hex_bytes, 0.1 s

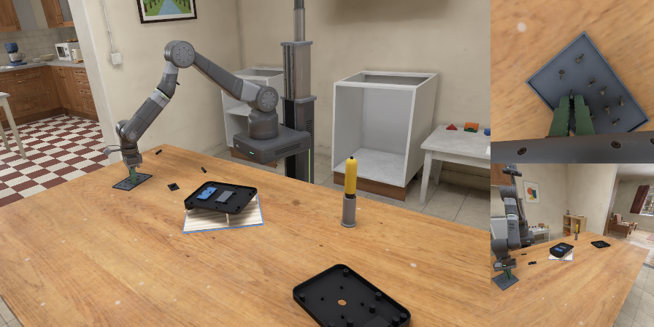R -527 614 1312, -7 100 -4, -49 0 87, 6. Base. Camera 630, -3 40 92, 100 8 0

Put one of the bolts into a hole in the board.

7FF7FE7DB800800800F3E800800800
